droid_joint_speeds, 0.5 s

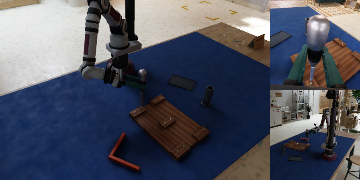R joints 49 42 108 34 99 -2, 370 -92 184, 47 82 -33, 87 -50 -1, 29. Camera 923 -510 741, -63 42 -65, 55 83 1

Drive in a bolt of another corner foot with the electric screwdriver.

[0.01, 0.10, -0.01, 0.02, -0.05, -0.06, 1.00]
